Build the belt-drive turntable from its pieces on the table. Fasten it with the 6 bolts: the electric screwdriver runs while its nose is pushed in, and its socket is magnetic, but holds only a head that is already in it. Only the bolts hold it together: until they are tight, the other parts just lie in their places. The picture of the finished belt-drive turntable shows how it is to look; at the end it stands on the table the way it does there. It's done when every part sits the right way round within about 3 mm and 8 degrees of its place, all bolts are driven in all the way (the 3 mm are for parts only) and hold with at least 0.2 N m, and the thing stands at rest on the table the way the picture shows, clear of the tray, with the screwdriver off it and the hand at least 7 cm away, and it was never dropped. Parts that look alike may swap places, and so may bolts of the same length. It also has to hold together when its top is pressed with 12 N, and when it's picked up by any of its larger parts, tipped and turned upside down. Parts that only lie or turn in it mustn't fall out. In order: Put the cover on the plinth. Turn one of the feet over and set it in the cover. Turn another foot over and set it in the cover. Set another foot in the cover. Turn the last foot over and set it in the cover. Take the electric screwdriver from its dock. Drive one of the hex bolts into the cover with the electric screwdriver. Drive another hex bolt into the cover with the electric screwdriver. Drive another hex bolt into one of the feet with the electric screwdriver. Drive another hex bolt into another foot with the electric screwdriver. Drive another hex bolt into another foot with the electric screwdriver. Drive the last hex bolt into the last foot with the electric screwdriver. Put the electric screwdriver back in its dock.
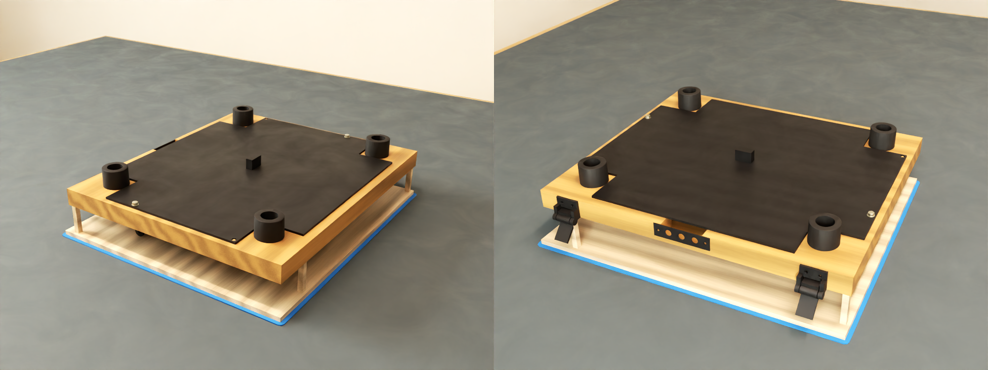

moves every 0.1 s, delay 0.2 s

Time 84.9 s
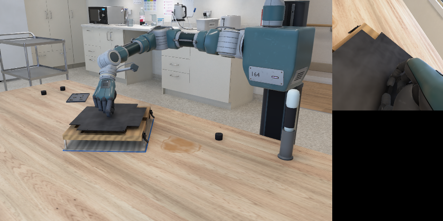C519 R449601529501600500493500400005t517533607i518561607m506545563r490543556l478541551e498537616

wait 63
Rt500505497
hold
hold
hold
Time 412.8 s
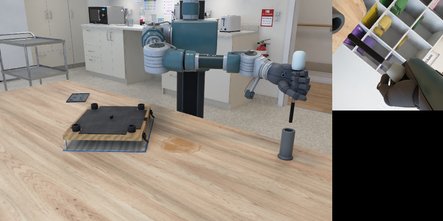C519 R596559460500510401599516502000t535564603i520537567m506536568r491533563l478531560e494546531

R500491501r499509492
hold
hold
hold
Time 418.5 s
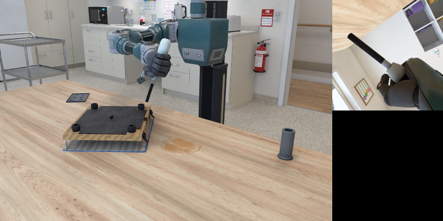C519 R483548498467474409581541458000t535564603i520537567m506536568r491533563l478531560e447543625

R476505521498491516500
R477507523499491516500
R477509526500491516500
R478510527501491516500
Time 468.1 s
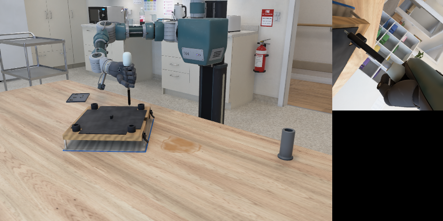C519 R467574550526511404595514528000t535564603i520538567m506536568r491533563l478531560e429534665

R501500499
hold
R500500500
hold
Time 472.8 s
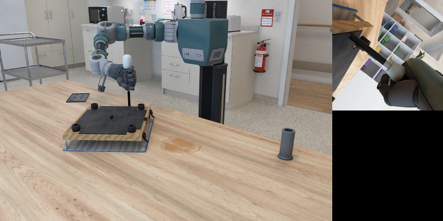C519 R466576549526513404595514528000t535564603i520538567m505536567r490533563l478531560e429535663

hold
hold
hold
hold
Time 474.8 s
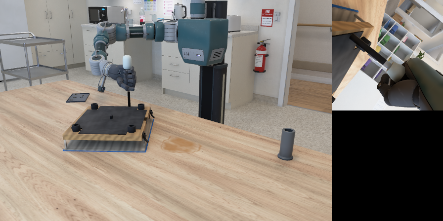C519 R466577549526513404595514528000t535564603i520538567m505536567r491533563l478531560e429536663

R502506500
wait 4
Rr499509492
hold
hold
hold
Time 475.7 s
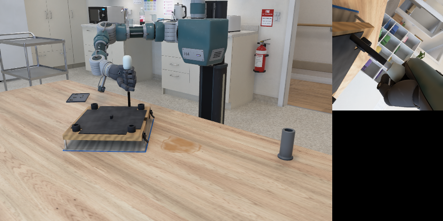C519 R466577549526513404595514528000t535564603i520538567m505536567r491533563l478531560e429536663

Rr500509492
hold
hold
R501506501
hold
R501499500501500500500
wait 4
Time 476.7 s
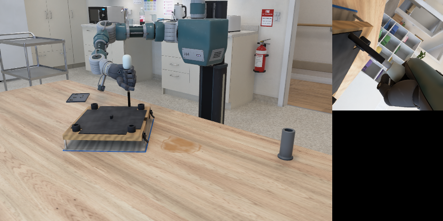C519 R466576549526515405595513528000t535564603i520538567m505536567r491533563l478531560e429535663

Rr499509492
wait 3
Rr498509492
R502499501
R502495501
R502491502
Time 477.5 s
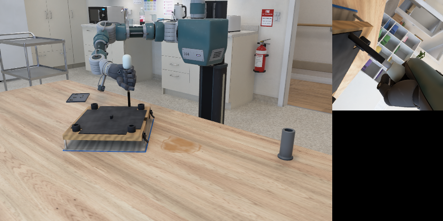C519 R466576549526514404595513528000t535564603i520538567m505536567r490533563l478531560e429535663

R502486502l500511488
R502490501
hold
R501499500r499509492
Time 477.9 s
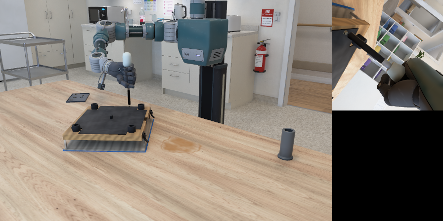C519 R466572549526513404595514528000t535564603i520538567m505536567r490533563l478531560e429533664

hold
hold
Rl499510488
hold
hold
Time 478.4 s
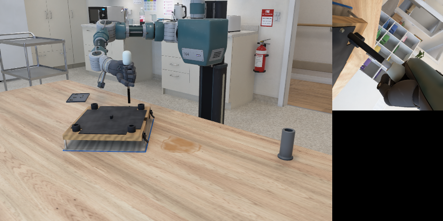C519 R466572549526513404595514528000t535564603i520538567m506536567r491533563l478531560e429533664

hold
hold
Ri500508490
hold
hold
Rr500509492
hold
hold
hold
hold
Rr499509492
hold
hold
hold
hold
Rr498509492
hold
Ri501508490
hold
hold
hold
hold
hold
Rm500508494r499509492
hold
hold
hold
hold
hold
hold
hold
Rm500508493
hold
hold
hold
Rr500509492
hold
hold
hold
Rr499509492
hold
hold
hold
hold
Rr498509492
hold
hold
Rm499508493
hold
hold
hold
hold
Rr499509492
hold
hold
Rm500508493
hold
hold
hold
hold
hold
hold
hold
hold
hold
Rr500509492
hold
hold
Rr499509492
Ri500508489
hold
hold
hold
hold
hold
hold
Rr498509492
hold
hold
Ri501508490
Rr499509492
hold
Rm500508494
hold
hold
hold
hold
hold
Rm500508493
hold
hold
hold
hold
Rl499510487
hold
Rr500509492
hold
hold
Rr499509492
hold
hold
hold
hold
hold
hold
Rr498509492
hold
hold
Rl500510488
hold
Rr499509492
hold
hold
Rm499508493
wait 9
Rl499510488
Rm500508493
hold
hold
hold
hold
hold
hold
Rr500509492
Rm500508494
hold
Rr499509492
hold
hold
hold
hold
Rm500508493l500510488
hold
hold
Rr498509492
hold
hold
hold
hold
hold
Rr499509492
hold
hold
hold
hold
Rl499510488
hold
hold
hold
Rm499508493
hold
hold
hold
hold
hold
hold
hold
hold
Rm500508493
hold
hold
Rr500509492
hold
hold
Rr499509492
hold
hold
hold
hold
hold
Rl500511488
hold
Rr498509492
Rm500508494
hold
Rl499510488
hold
hold
hold
Rm500508493r499509492
hold
hold
R499497502500502500500
R494494505500506498500
R489491511501510495500
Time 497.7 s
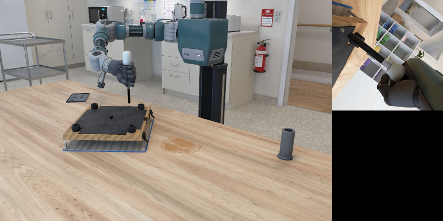C519 R466572550524513404596513526000t535564603i520538567m506536567r491533563l478531560e429533665

R485488515501513493500
R483490517500516493500
R482496517500517493500
R481501518500517493500
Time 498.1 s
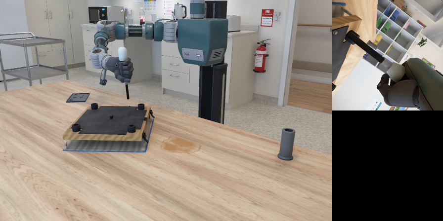C519 R458568556505511401600503505000t535564603i520538567m506536567r491533563l478531560e428535678

R480504519500518494500
R480506520500518495500
R480507520500518495500
R479508519500518495500
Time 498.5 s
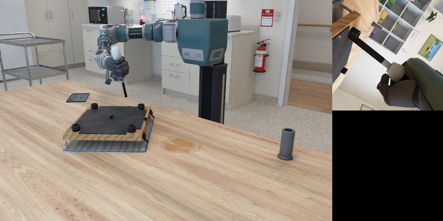C519 R449570563483511402598495482000t535564603i520538567m506536567r491533563l478531560e429542693

R478508520500519496500
R478507519501518497500r500509492
R479506518501516498500e513523524
R480506516501515499500
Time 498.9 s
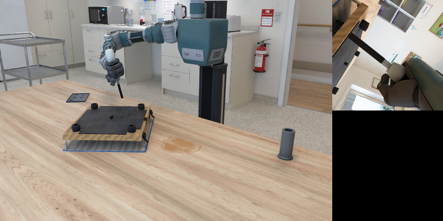C519 R438574572458513410590489457000t535564603i520538567m506536567r491533563l478531560e434552706

R479506517503516499500
R476506518504516499500r499509492
R472505522505517500500e521530519
R468506526506518500500m499508493
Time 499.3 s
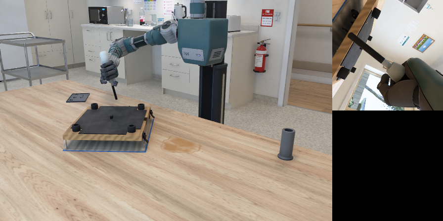C519 R426578582437517424575490435000t535564603i520538567m506536567r491533563l478531560e441564714

R466508529509517500500
R463508528511516500500
R462509528512515500500
R463510528514513499500r498509492l499510487
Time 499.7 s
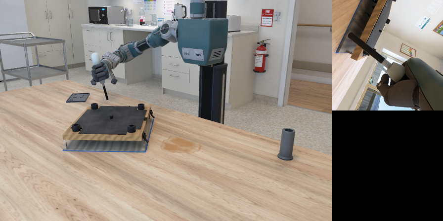C519 R410582595421526444558500418000t535564603i520538567m505536567r491533563l478531560e447569721

R465509528516511498500
R467506526517509497500
R468506524517508495500m500508493
R469507523517507493500
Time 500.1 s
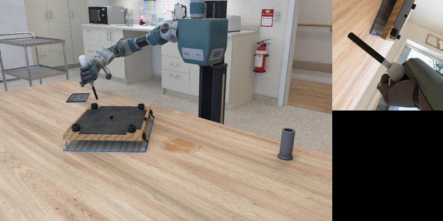C519 R395587608416540464545518413000t535564603i520538567m505536567r490533563l478531560e445559724

R470507522517505492500
R471506521517504491500i500508490
R472507520516504490500
R472510520516503489500
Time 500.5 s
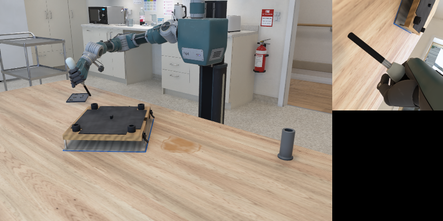C519 R383591617418554480542532415000t535564603i520538567m505536567r490533563l478531560e442555721

R471515521515503488500r499509492
R472521521514503488500l500510488
R474525519513503489500
R477526516512503489500
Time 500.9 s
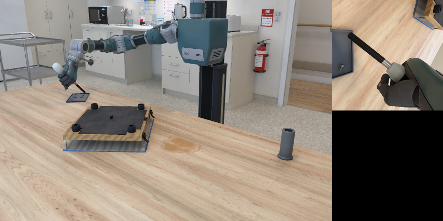C519 R371599627429570497545542421000t535564603i520538567m505536567r491533563l478531560e438558713

R483521513509503491500
R489515510506502494500
R495507506504501497500
R499501502m500508494
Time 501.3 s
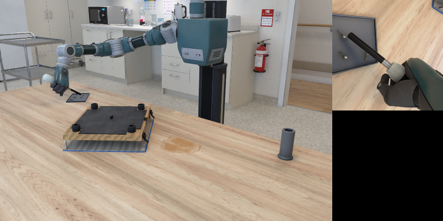C519 R363609633439579509549546426000t535564603i520538567m505536567r491533563l478531560e435561703

hold
hold
R502498500499501500500
Ri501508490
hold
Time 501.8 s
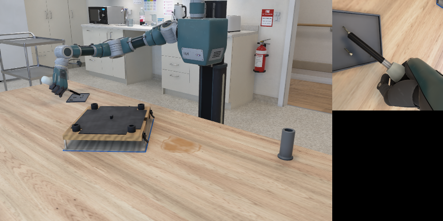C519 R362610634440579510549546426000t535564603i520538567m506536567r491533563l478531560e435561702

Rr500510493
hold
hold
hold
hold
Rr498509492
hold
hold
Rl499510488
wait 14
Rl500510488
hold
hold
hold
hold
hold
hold
Rm499508494
hold
hold
hold
hold
Rl499510488
hold
hold
hold
hold
Rm500508493
Rr500510493
hold
hold
hold
hold
Rr498509492
hold
Rm500508494
hold
hold
hold
hold
hold
Rl500510488
hold
hold
hold
hold
hold
hold
hold
hold
hold
hold
hold
hold
R502500499
R502504498499500500500
R502506497
R502506497
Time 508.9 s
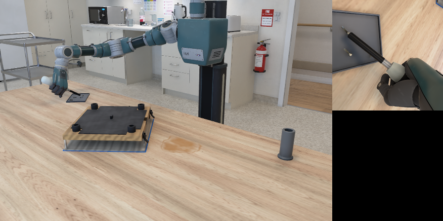C519 R363611634440579510548546426000t535564603i520538567m506536567r491533563l478532560e435561702

R503504498
R504502500
R506500503
R508500505
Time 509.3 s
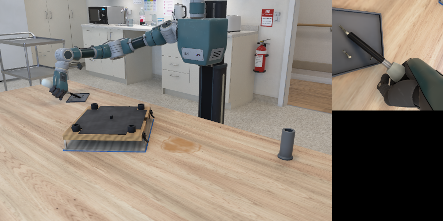C519 R363613633440580510549546426000t535564603i520538567m506536567r491533563l478532560e435562701

R510500507l499510489
R510500507
R510500506499499501500
R509500503499497501500
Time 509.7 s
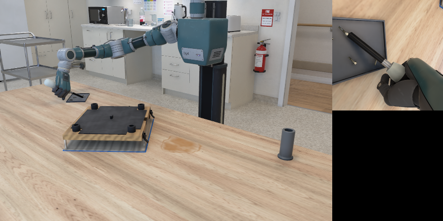C519 R366613635441580510549546426000t535564603i520538567m506536567r491533563l478532560e436562705

R508500499499494501500
R509500495499492501500r500509493
R509500493499490501500l500510488
R508499493499489501500
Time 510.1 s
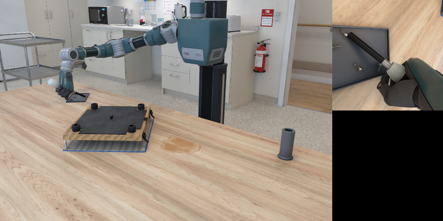C519 R370613635440580506555545430000t535564603i520538567m506536567r491533563l478532560e437562707

R508499493498489501500
R509499494498489501500
R510499494499489501500r499509492
R510499494499489502500
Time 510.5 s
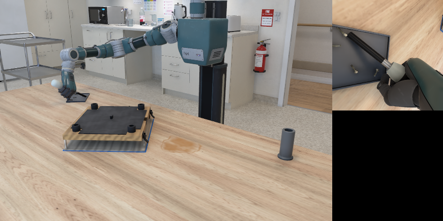C519 R373613632441580496565545439000t535564603i520538567m506536567r491533563l478532560e437562707

R510499495499489501500
R510499497499489501500l499509487
R508499500498491501500r498509493
R505500506
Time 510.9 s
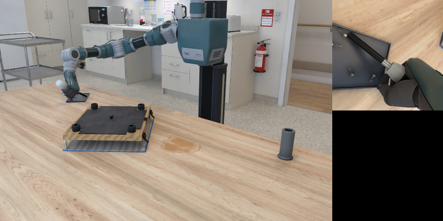C519 R377613629442580486574546451000t535564603i520538567m506536567r491533563l478532560e437562707

R502500510
R500500511
R499500512
R499500513r499509492
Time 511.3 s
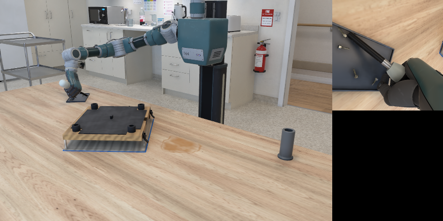C519 R378613632442580484576545454000t535564603i520538567m506536567r490533563l478532560e438561710

R499500512
R499500511
R501500507
R501500503
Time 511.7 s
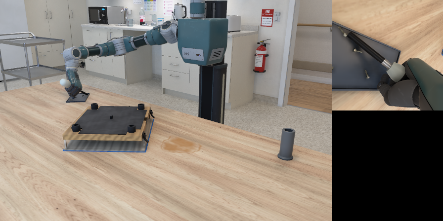C519 R377613638442580484576545454000t535564603i520538567m506536567r491533563l478532560e439560714

R501500501l500510487
hold
hold
Rl500509487
hold
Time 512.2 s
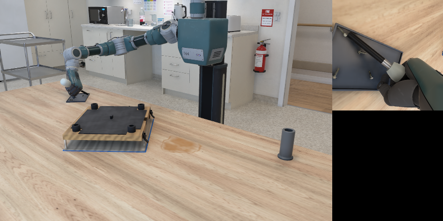C519 R377613639443580484576545454000t535564603i520538567m506536567r491533563l478532560e439559714

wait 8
Rr499510493
hold
Ri501509491
hold
hold
hold
hold
hold
hold
hold
Rm499508494
hold
hold
hold
Rr499509492
hold
hold
hold
hold
Rm500508494
hold
hold
Ri500509491
hold
hold
hold
Rl501508488
hold
hold
Ri501509491
hold
Rm500508494
hold
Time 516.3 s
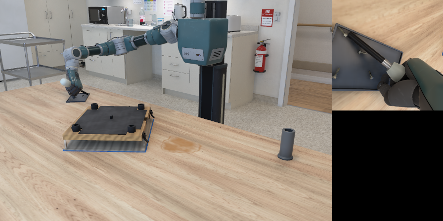C519 R377613639443580484576545454000t535564603i520538567m506536567r491533563l478532560e439559714

hold
hold
hold
hold
Rr499510493l500508488
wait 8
Rr499509492
Ri501508490
hold
hold
hold
hold
hold
hold
Ri501509491
hold
hold
hold
hold
R500499500498501501500
R498499500498502501500
R497499501498504501500
R496499502498505502500
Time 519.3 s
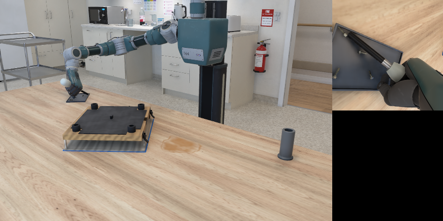C519 R377613639443580484576545453000t535564603i520538567m506536567r491533563l478532560e439559714

R495499504498505502500r498509493
R494500504498505501500
R496501504498504501500
R500501504498503501500
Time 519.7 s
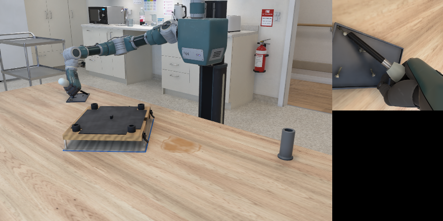C519 R374613641441580489572545447000t535564603i520538567m506536567r490533563l478532560e439559714

R502500503498500502500
R503500501498498502500
R502500502501500505500r499509493
R500499504504504509500
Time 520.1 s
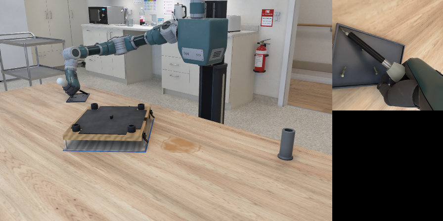C519 R374613641441580490571545445000t535564603i520538567m506536567r490533563l478532560e439559715

R499498505505507512500
R499498506506508513500
R499499505508508513500
R500500503509508512500
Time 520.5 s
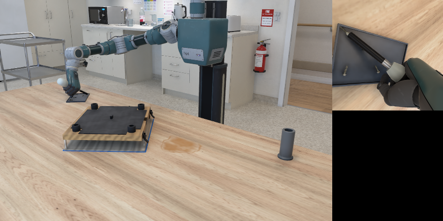C519 R373612643432573501561557445000t535564603i520538567m506536567r490533563l478532560e440558717

R500501503510508512500
R500501503511507511500
R500501502511507511500r500509492
R500502503511507511500
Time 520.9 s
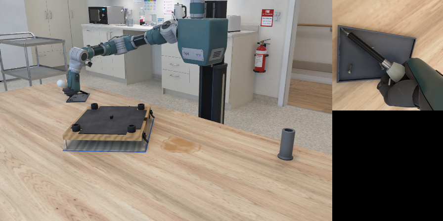C519 R371612646423560520545574449000t535564603i520538567m505536567r490533563l478532560e439560713

R501500503510507512500
R501498503509507514500
R502496504508507515500
R502495504507506515500
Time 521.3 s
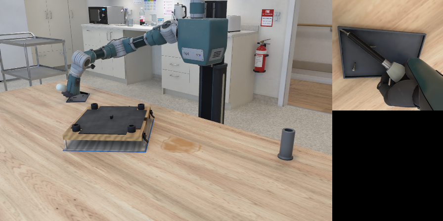C519 R371611647418544537529587460000t535564603i520538567m506536567r491533563l478532560e437563707

R502495504507506516500
R501494504507506516500
R502494504506506516500r499509493
R502494504506506516500m500508493
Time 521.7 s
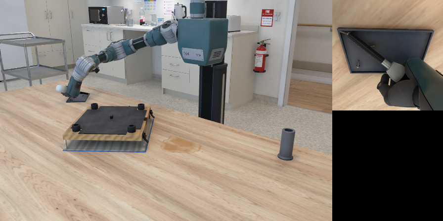C519 R371608649416522550507595470000t535564603i520538567m505536567r491533563l478532560e437566703

R503494503506506516500
R503493503506506516500e499505489
R504493502507506516500r498509492
R504493502507506517500
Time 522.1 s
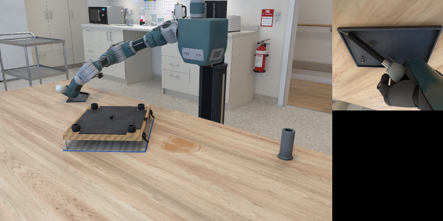C519 R371605650420500559485597481000t535564603i520538567m506536567r491533563l478532560e437568699

R504493502506505516500
R505494502505505515500
R503495501503504511500
R502496500501501506500l501508488
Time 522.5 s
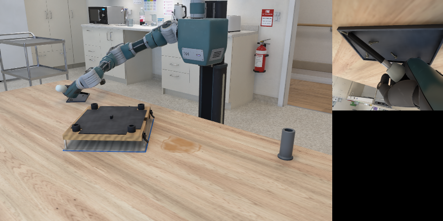C519 R373601651429475565463593495000t535564603i520538567m506536567r490533563l478532560e437571693

R501496499
R500494498m499508494
R500491498i500508490
R501490499
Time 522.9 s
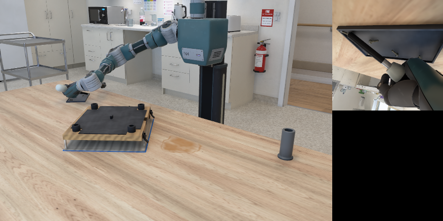C519 R373600651431470566459591497000t535564603i520538567m506536567r490533563l478532560e436571692

R501492500r499509493
hold
hold
hold
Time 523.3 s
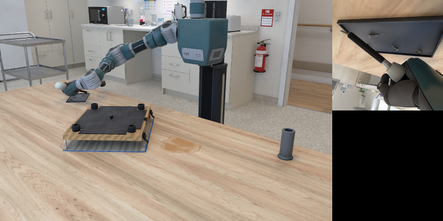C519 R372597651431470566458591497000t535564603i520538567m505536567r491533563l478532560e436570693

Rm500508494
Ri501508490l500508488
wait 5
Rr500509493
hold
hold
hold
Rm500508493
Rr499509492
hold
Rr498509492
hold
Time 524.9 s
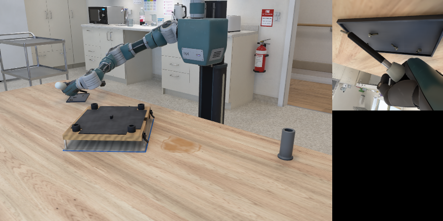C519 R372597650431470566458591497000t535564603i520538567m506536567r491533563l478532560e436571692

hold
hold
hold
hold
Rm500508494
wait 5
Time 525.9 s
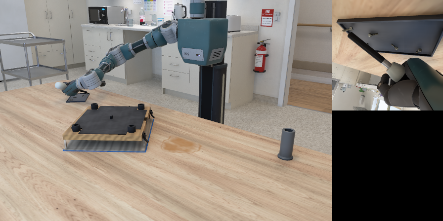C519 R372597650431470566458591497000t535564603i520538567m506536567r491533563l478532560e436571692

Rr499509493
Rl501509489
hold
hold
hold
Rl500508489
hold
hold
Ri500508489
hold
hold
Rm499508494
hold
Rl500508489
hold
hold
Rm500508493
hold
hold
hold
Ri501508490
hold
hold
hold
hold
hold
hold
Rm500508494
hold
hold
hold
hold
hold
hold
Rr499509492
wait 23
Rr499509493
hold
hold
hold
Rl500508488
Rm499508493
hold
hold
hold
hold
hold
hold
Rm500508494
hold
hold
hold
hold
hold
Rl501509489
hold
hold
hold
hold
hold
Rm500508493
hold
hold
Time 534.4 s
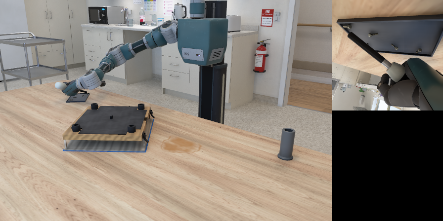C519 R372597650431470566458591497000t535564603i520538567m506537567r491533563l478532560e436571692

Rl500508488
hold
hold
Rl500508489
Rm500508494
hold
hold
hold
hold
hold
hold
Rr498509492
hold
hold
hold
Rr499509492
hold
hold
hold
hold
hold
hold
hold
hold
hold
hold
hold
Rr499509493
hold
Ri500509490
hold
Rm499508493
hold
hold
hold
hold
hold
hold
Ri501508490r500509493
Rm500508494
hold
hold
hold
Rr499509492
hold
hold
hold
Rr498509493
hold
hold
hold
hold
Rr499509492
hold
hold
hold
Rm500508493
hold
hold
hold
hold
hold
hold
hold
hold
hold
Rm500508494
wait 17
R501496499499499500500r499510493
R500491496498496502500
R498485492496492504500
R496480489494488505500
